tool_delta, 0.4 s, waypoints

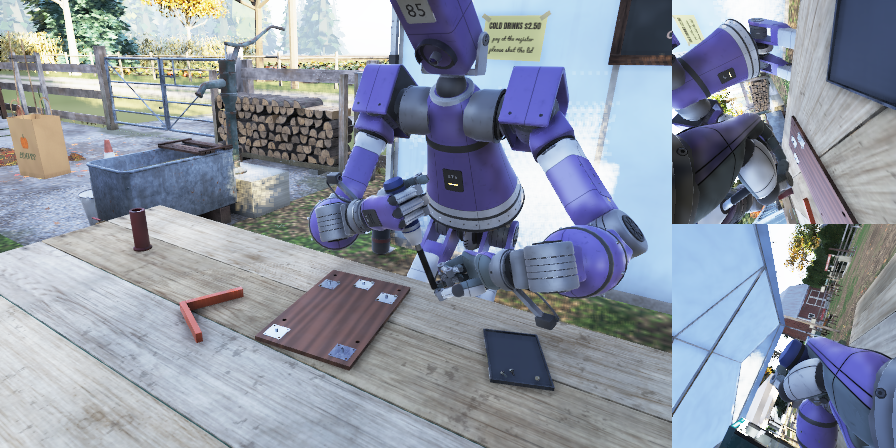R 167 210 751, 91 -42 3, -1 -8 -100, 0, tips 35 64 103, 20 38 68, 5 37 68, -9 33 62. L 172 406 736, -87 46 16, -22 -9 -97, 0, tips 19 -41 106, 19 -54 107, 7 -44 63, -10 -43 56. Base. Camera 498, 0 35 94, 100 0 0

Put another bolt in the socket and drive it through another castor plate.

R500500501500500500500t500502499i501507490m500507490r499510492 L493502502500500500501t500496498i501506497m500499499r500500499 B500500500
